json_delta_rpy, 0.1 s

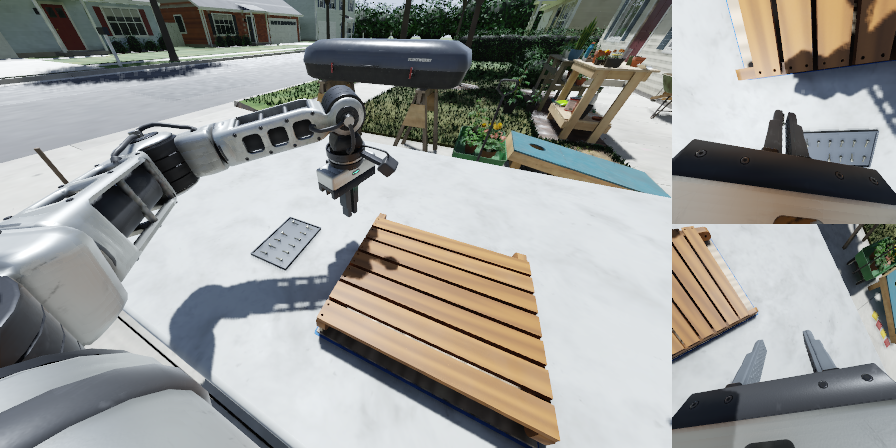R 490 -246 301, 56 26 -79, 82 -31 48, 52. L 492 205 80, 14 -4 -99, -93 35 -14, 6. Base. Head 28 40. Camera 115 40 382, 68 36 -64, 47 -88 0

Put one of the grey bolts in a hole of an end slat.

{"left": {"position": {"x": 3.6, "y": -10.4, "z": 3.4}, "rotation": {"roll": 3.6, "pitch": -0.4, "yaw": -1.1}, "grip": 0.00}}
